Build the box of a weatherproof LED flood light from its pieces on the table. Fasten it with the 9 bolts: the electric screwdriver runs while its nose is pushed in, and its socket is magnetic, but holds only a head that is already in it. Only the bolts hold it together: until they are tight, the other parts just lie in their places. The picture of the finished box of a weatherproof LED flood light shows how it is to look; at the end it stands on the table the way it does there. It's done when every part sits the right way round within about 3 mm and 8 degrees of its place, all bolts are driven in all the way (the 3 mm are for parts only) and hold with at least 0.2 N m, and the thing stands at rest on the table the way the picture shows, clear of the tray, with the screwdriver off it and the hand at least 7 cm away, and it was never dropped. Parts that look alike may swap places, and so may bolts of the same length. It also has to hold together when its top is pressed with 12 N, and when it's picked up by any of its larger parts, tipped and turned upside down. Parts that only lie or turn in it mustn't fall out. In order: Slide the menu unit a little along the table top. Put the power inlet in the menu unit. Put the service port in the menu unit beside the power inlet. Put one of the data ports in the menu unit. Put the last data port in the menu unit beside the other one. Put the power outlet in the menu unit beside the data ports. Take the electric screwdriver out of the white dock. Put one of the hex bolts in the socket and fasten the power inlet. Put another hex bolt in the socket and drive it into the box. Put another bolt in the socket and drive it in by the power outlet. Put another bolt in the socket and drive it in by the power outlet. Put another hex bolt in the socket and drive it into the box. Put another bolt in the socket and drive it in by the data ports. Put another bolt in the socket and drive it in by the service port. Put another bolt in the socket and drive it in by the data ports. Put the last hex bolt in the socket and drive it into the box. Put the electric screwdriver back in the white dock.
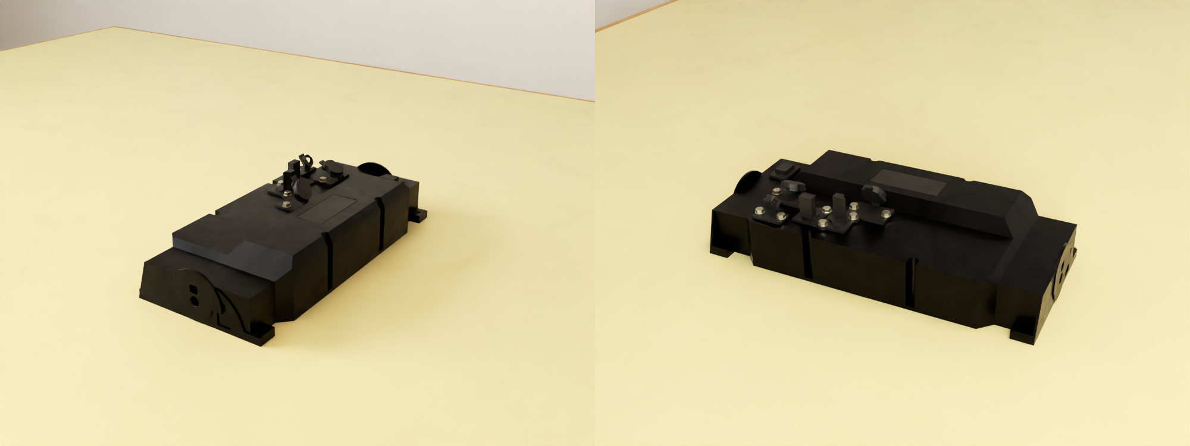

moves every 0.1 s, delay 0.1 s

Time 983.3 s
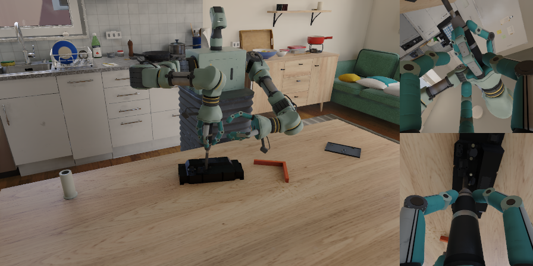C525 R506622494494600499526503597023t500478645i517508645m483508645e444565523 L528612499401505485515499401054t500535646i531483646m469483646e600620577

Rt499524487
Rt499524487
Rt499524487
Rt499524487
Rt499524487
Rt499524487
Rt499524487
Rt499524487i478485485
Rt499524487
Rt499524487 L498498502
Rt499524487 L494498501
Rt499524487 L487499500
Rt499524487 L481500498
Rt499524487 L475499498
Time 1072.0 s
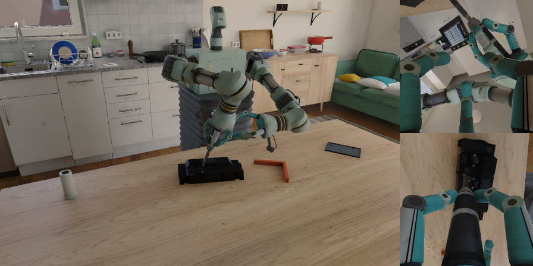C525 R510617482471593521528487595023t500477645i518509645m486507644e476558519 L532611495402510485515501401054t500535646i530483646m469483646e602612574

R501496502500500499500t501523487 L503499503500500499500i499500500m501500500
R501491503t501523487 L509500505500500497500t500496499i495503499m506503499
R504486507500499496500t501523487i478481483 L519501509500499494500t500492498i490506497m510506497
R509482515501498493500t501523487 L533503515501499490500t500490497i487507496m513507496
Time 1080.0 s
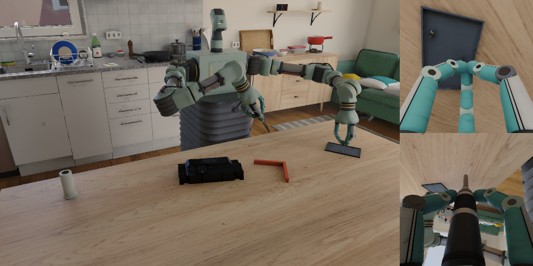C525 R562612540552582523479487597023t500477645i518509645m485507644e467590518 L664650544504598480520479404000t500509645i506498644m494497644e659588627

Rt501523488 L499515497
Rt501523488 L499509498i503497502m497497502
Rt501523488 L499505499
Rt501523488
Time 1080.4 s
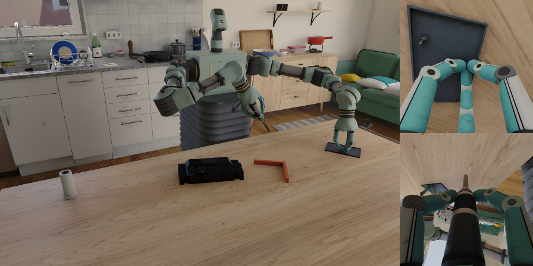C525 R562612540552582523479487597023t500477645i518509645m485507644e467590518 L664657543504598480520479404005t500511646i509495647m491495647e658591625

Rt501523488
Rt501523488
R499498500t501523488 Li501499501m498500501
Rt501523488
Rt501523488 Li502499501
Rt501523488i477480482 Lm498499501
Rt501523488
Rt501523488 Lm497499501
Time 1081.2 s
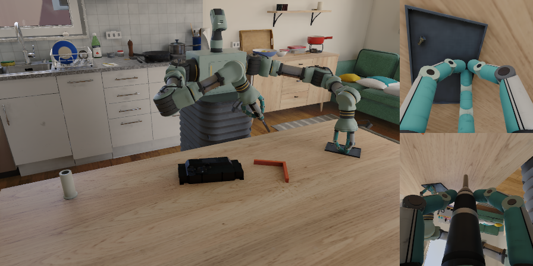C525 R562612540552582523479487597023t500477645i518509645m485507644e467590518 L664657542504598479520479404005t500511647i509495646m491495646e658592625

Rt501523488
Rt501523488 Li503499502
Rt501523488 L499501502m497499502
Rt501523488 L499501503
Rt501523488 L499501504
Rt501523488 L499501504i504498502
Rt501523488 L499501505
Rt501523488 Li504497502m497497502
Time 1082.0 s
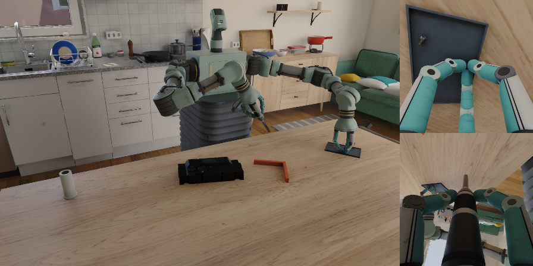C525 R562612540552582523479487597023t500477645i518509645m485507644e467590518 L664657543504598479520479404004t500511647i509496646m491496646e658592625

Rt501523488 L498501505i504496502m497496502
Rt501523488 L498502504t500498500i501497502m500497502
Rt501523488 Lt500495500i496500501m504500501
Rt501523488 L499502503t500495500i495501500m505501500
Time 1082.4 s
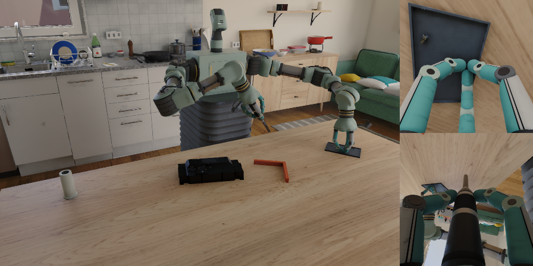C525 R562612540552582523479487597023t500477645i518509645m485507644e467590518 L664657543504598479520479404005t500511647i510496646m490496646e658592626

Rt501523488 Lt500495500i494501500m506501500
Rt501523488 Lt500496498i495502497m506502497
Rt501523488 Lt500490495i488506493m513506493
Rt501523488 Lt500483491i480510487m520510487
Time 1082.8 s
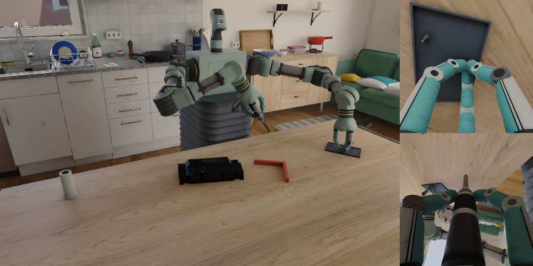C525 R562612540552582523479487597023t500477645i518509645m485507644e467590518 L664656544504598479520479404000t500508648i507497647m493498648e658592627

Rt501523488 Lt500481489i478511485m522511485
Rt501523488
Rt501523488 L499500502
Rt501523488 L499499502
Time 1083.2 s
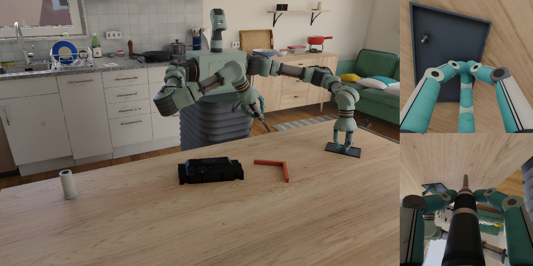C525 R562612540552582523479487597023t500477645i518509645m485507644e467590518 L664657544504598479520479404000t500507647i504497646m495498646e658592627

Rt501523488 L499497502
Rt501523488 L500494502
Rt501523488 L499486501
Rt501523488 L497476501500499500500m520512485
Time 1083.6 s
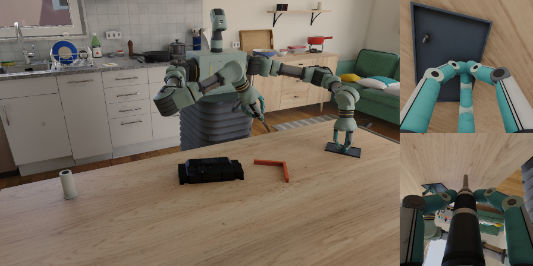C525 R562612540552582523479487597023t500477645i518509645m485507644e467590518 L664657544504598480520479404000t500506647i504497646m495497646e659591627

Rt501523488 L489470501500494503500
Rt501523488 L480471503500488507500
Rt501523488 L468477506500479512500
Rt501523488 L457485509500472517500
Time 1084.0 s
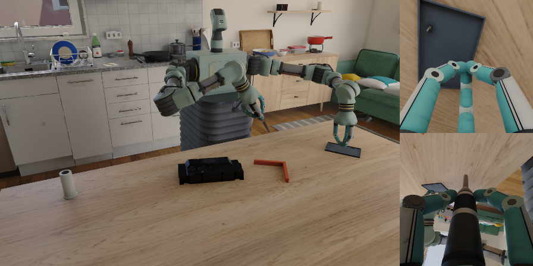C525 R562612540552582523479487597023t500477645i518509645m485507644e467590518 L661648544502598480526480406000t500506647i504496646m495497646e659588627

Rt501523488 L448491510501466520500
Rt501523488 L443494510502464522500
Rt501523488m513489491 L443494509504463522500
Rt501523488 L443494509506463522500
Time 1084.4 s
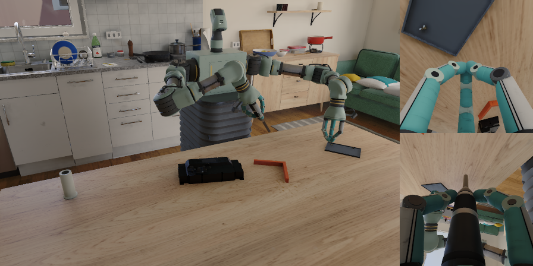C525 R562612540552582523479487597023t500477645i518509645m485507644e467590518 L645645547489597478561490422000t500506647i504496646m495497646e660590630

Rt501523488 L443495509508463522500
Rt501523488 L441496509509464523500
Rt501523488 L441496509510464523500
Rt501523488 L441496508512465523500
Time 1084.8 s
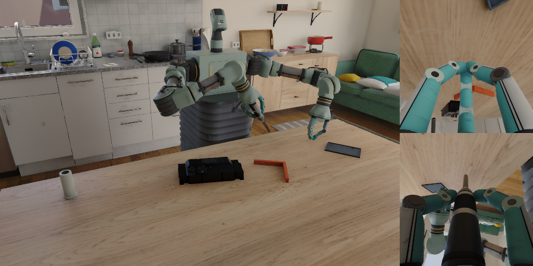C525 R562612540552582523479487597023t500477645i518509645m485507644e467590518 L625643550474594478588514455000t500506647i504496646m495497646e659596631

Rt501523488 L441495508514465523500
Rt501523488 L442495509515466523500
Rt501523488 L444496509515468522500
Rt501523488 L447498507515471520500
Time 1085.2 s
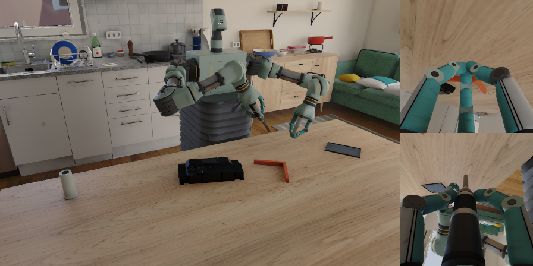C525 R562612540552582523479487597023t500477645i518509645m485507644e467590518 L605642553458588477591542498000t500506647i504496646m495497646e657604629

Rt501523488 L454498503512478516500
Rt501523488 L461498498508486511500
Rt501523488 L472498496504493506500
Rt501523488 L481499496502497502500
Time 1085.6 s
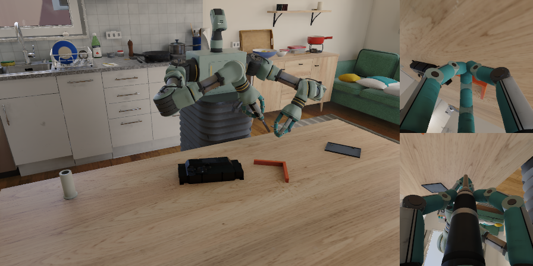C525 R562612540552582523479487597023t500477645i518509645m485507644e467590518 L588641554448582477576557530000t500506647i504496646m495497646e653612626

Rt501523488
Rt501523488 L496498499
Rt501523488
Rt501523488
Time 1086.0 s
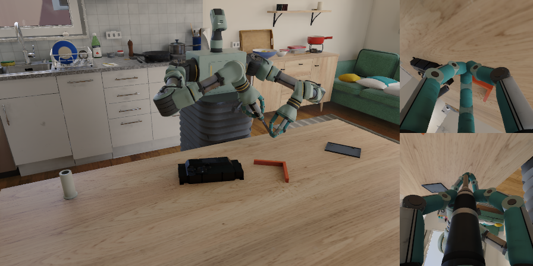C525 R562612540552582523479487597023t500477645i518509645m485507644e467590518 L584641553447581477575558533000t500506647i504496646m495497646e651613623

Rt501523488
Rt501523488 L499499501
Rt502523488
Rt502523488
Rt502523488
Rt502523488
Rt502523488
Rt502523488
Rt502523488
Rt502523488
Rt502523488
Rt502523488
Rt502523488
Rt502523488
Rt502523488
Rt502523488
Rt502523488
Rt502523488
Rt502523488
Rt502523488
Rt502523488
Rt502523488
Rt502523488
Rt502523488
Rt502523488
Rt502523488
Rt502523488
Rt502523488
Rt502523488
Rt502523488
Rt502523488
Rt502523488
Rt502523488
Rt502523488
Rt502523488
Rt502523488
Rt502523488
Rt502523488
Rt502523488
Rt502523488
Rt502523488
Rt502523488
Rt502523488
Rt502523488
Rt502523488
Rt502523488
Rt502523488
Rt502523488i477479482
Rt502523488
Rt502523488
R500499502499499500500t502522488
R500499503498498499500t502522488
R502501506496495498500t502523488
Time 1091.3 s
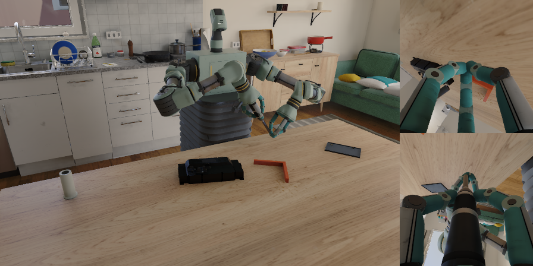C525 R562612540552582523479487597023t500477645i518509645m485507644e467590518 L583641553447581477575558533000t500506647i504496646m495497646e651613623

R503503509494492497500t502523488
R504505512492489497500t502523488m513490491
R504505514491488496500t502523488
R503503513492488496500t502523488
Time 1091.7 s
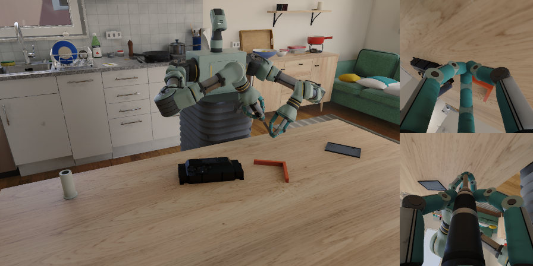C525 R563613542552582522471493595023t500477645i518509645m485507644e468590518 L583641553447581477575558533000t500506647i504496646m495497646e651613623

R502502511494491497500t502523488
R501501507496494498500t502523488
Rt502523488
Rt502523488
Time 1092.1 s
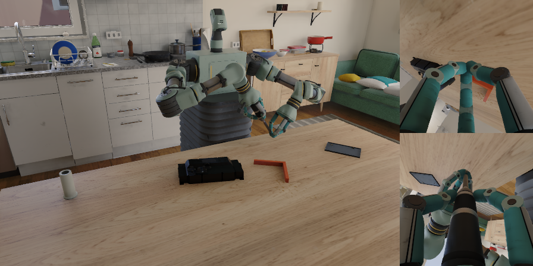C525 R565615546553582522460502591023t500477645i518509645m485507644e470591518 L583641553447581477575558533000t500506647i504496646m495497646e651613623

Rt502523488
Rt502523488
Rt502523488
Rt502523488
Rt502523488
Rt502523488
Rt502523488
Rt502523488
Rt502523488
Rt502523488
Rt502523488
Rt502523488
R497500499t502523488
R496502498t502523488
R496503497t502523488
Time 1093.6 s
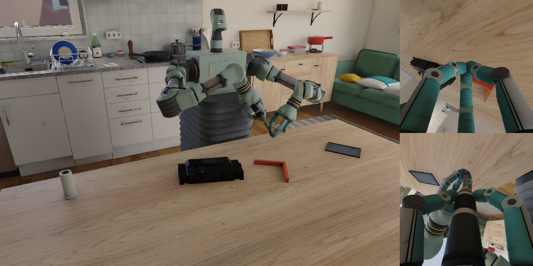C525 R565615546553582522459503591023t500477645i518509645m485507644e470591518 L584641553447581477575558533000t500506647i504496646m495497646e651613623

R497503498t502523488
R498502499t502523488
R499502500t502523488
Rt502523488
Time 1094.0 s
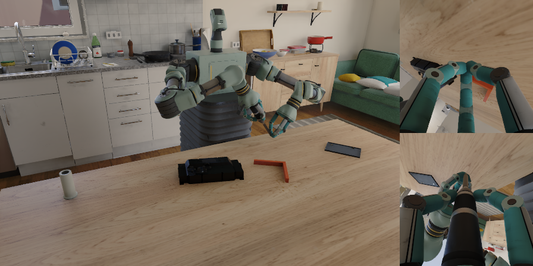C525 R564617545553582522459503591023t500477645i518509645m485507644e468592518 L583641553447581477575558533000t500506647i504496646m495497646e651613623

Rt502523488
Rt502523488
Rt502523488
Rt502523488
Rt502523488
Rt502523488
R499499501t502523488
R500500500t502523488
R501501500t502523488
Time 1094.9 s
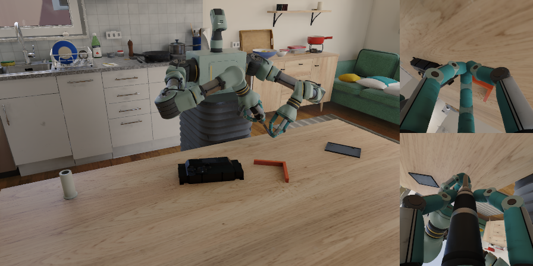C525 R564617545553582522459503591023t500477645i518509645m485507644e468592518 L583641553447581477575558533000t500506647i504496646m495497646e651613623

Rt502523488
Rt502523488
Rt502523488
R500498500t502523488
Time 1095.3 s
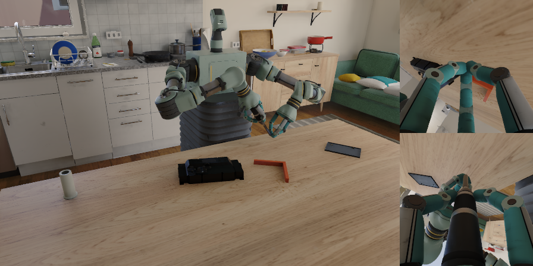C525 R564618545553582522459503591023t500477645i518509645m485507644e469593518 L584641553447581477575558533000t500506647i504496646m495497646e651613623

R500497501t502523488
Rt502523488
R499497503t502523488
Rt502523488
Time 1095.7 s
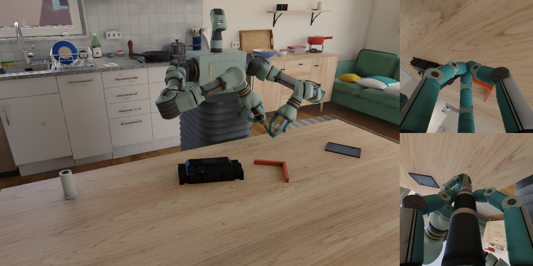C525 R565618545553582522459503591023t500477645i518509645m485507644e469593518 L583641553447581477575558533000t500506647i504496646m495497646e651613623

R498499502t502523488m513489491
R498500501t502523488
R498501500t502523488
R499500499t502523488i477480482
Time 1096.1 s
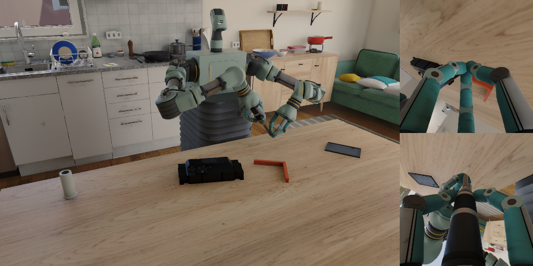C525 R564618545553582522459503591023t500477645i518509645m485507644e469593518 L583641553447581477575558533000t500506647i504496646m495497646e651613623

Rt502523488
R501498499t502523488
R501497501t502524487
Rt502524487
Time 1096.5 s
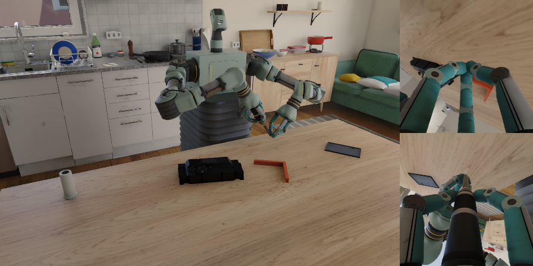C525 R564618545553582522459502591023t500477645i518509645m485507644e469593518 L584641552447581477575558533000t500506647i504496646m495497646e651613623

R500498502t502524487
Rt502523488
R499499502t502523488
Rt502524488
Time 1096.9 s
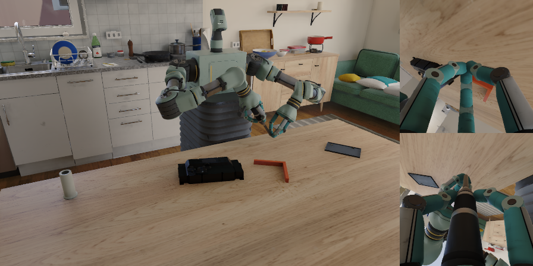C525 R565618545553582522459502591023t500477645i518509645m485507644e469593518 L584641553447581477575558533000t500506647i504496646m495497646e651613623

Rt502524487
Rt502523488 Li481512485
Rt502523488
Rt502523488
Rt502524487
Rt502524487
Rt502523488
Rt502523488
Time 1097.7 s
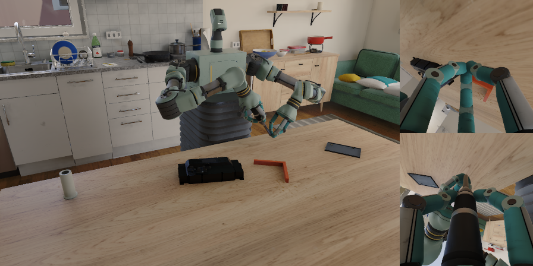C525 R565618545553582522459503591023t500477645i518509645m485507644e469593518 L584641553447581477575558533000t500506647i504497646m495497646e651613623

Rt502523488
Rt502524487
Rt502524487
R498497500t502523488
R497496500t502523488
R496493499t502523488
R495491498t502524487
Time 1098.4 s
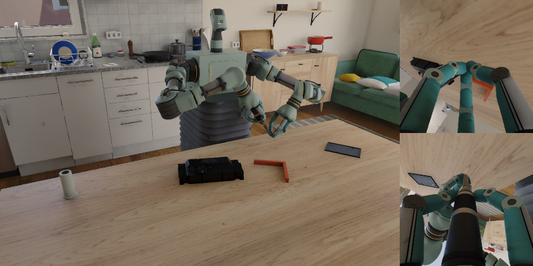C525 R564618545553582522459502591023t500477645i518509645m485507644e469593518 L583641553447581477575558533000t500506647i504496646m495497646e651613623

R494488496t502524487
R494487493t502523488
R494486490t502523488
R495487489t502523488
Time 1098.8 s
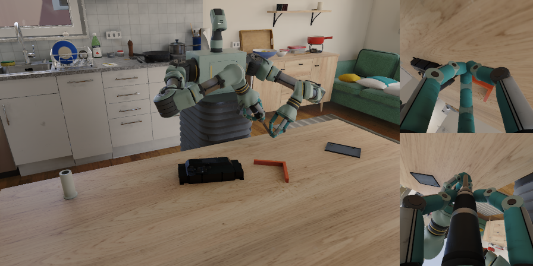C525 R563615543553582522459503591023t500477645i518509645m485507644e467591518 L583641553447581477575558533000t500506647i504496646m496497646e651613623

R495489491t502523488
R497492493t502523488
Rt502523488
Rt502523488
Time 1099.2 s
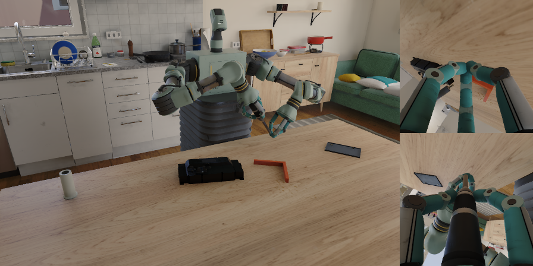C525 R562612540553582522459503591023t500477645i518509645m485507644e466589518 L583641553447581477575558533000t500506647i504496646m496497646e651613623

R499497501t502523488
Rt502523488
Rt502523488
Rt502523488
Rt502523488
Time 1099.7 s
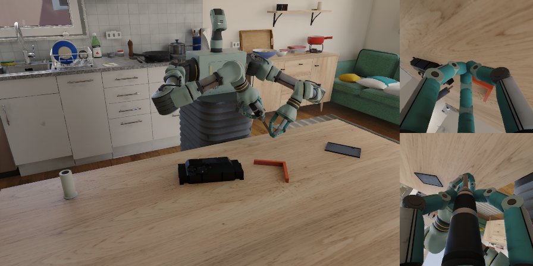C525 R562611539553582522459503591023t500477645i518509645m485507644e466588518 L583641553447581477575558533000t500506647i504496646m496497646e651613623

Rt502523488
Rt502523488
Rt502523488m513490491
Rt502523488
Rt502523488
Rt502523487
Rt502523487
Rt502523488
Rt502523488
Rt502523488
Rt502523488
Rt502523488
Rt502523488
Rt502523488
